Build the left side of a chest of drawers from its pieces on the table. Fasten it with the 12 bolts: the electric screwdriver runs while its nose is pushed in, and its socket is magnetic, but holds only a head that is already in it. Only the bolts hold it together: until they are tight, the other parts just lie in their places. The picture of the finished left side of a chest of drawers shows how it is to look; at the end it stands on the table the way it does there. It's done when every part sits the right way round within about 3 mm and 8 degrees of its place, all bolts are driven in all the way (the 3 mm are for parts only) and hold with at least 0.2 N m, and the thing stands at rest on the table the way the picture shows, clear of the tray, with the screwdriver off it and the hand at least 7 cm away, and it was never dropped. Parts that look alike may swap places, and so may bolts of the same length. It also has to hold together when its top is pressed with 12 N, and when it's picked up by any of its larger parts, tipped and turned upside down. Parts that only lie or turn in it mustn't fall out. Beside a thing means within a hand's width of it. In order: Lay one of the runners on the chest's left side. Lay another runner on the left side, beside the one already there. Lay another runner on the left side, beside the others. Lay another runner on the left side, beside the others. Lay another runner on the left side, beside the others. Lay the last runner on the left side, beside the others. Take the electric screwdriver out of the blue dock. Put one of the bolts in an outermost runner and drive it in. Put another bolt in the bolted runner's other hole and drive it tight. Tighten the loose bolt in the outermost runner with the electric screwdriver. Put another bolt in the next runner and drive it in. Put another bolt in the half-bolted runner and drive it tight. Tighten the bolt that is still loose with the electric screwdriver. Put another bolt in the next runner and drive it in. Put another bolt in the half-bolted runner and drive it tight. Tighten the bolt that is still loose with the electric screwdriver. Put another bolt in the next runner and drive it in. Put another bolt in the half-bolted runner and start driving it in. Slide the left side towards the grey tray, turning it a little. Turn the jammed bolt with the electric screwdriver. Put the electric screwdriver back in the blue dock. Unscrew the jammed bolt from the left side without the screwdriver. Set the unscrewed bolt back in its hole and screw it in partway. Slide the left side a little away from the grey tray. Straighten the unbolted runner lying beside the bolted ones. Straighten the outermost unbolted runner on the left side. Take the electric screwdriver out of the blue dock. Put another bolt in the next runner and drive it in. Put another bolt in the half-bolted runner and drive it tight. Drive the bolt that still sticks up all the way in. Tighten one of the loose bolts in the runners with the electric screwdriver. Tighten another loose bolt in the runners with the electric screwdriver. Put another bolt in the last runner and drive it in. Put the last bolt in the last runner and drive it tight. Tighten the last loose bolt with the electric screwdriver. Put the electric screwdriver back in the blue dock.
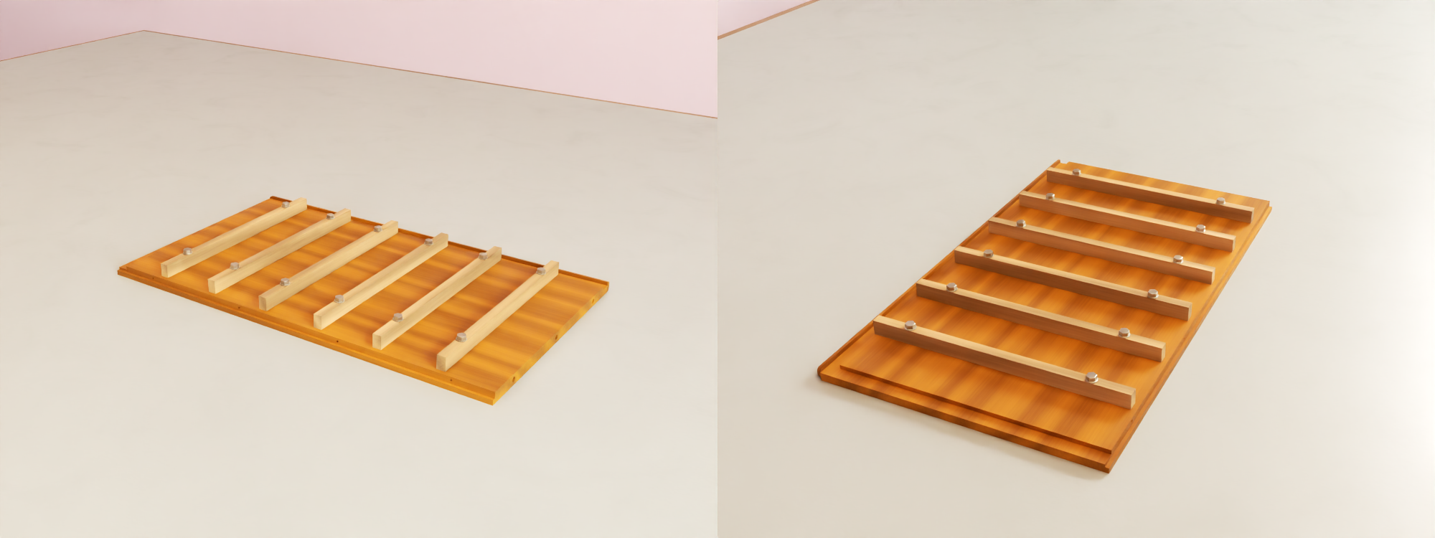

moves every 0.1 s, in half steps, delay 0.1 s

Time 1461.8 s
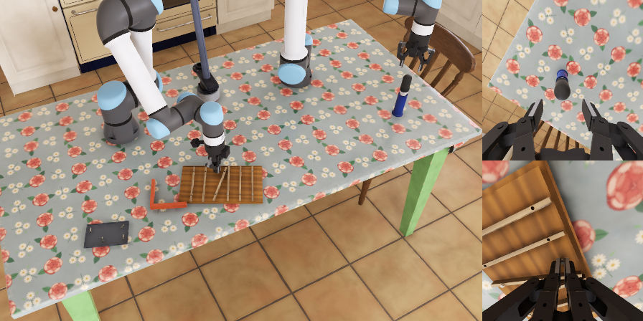C547 R471839555501600499542500591005 L664786640498600495411500546061

hold
hold
hold
hold
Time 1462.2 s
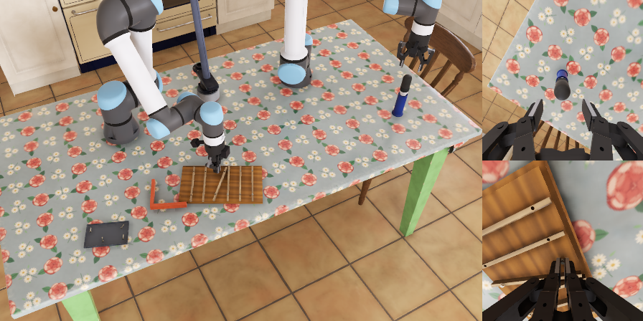C547 R471839555501600499542500591005 L664786640498600495411500546061

hold
hold
hold
hold
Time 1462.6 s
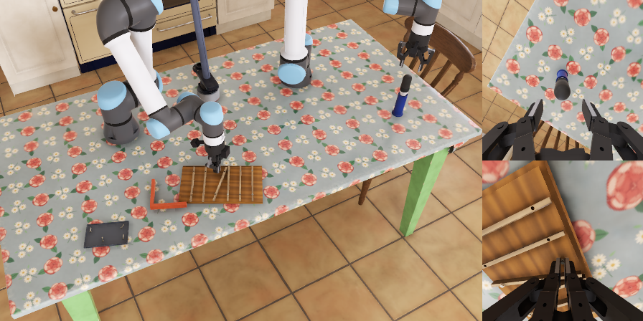C547 R471839555501600499542500591005 L664786640498600495411500546061

hold
hold
hold
hold
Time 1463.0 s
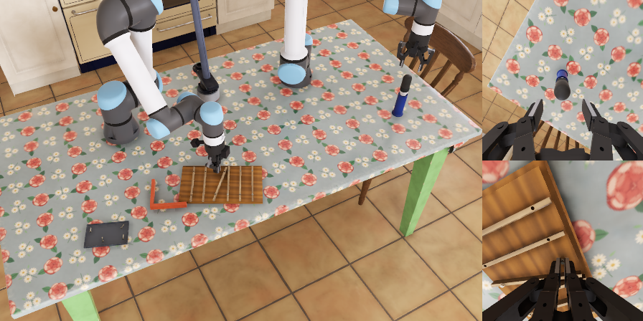C547 R471839555501600499542500591005 L664786640498600495411500546061

hold
hold
hold
hold
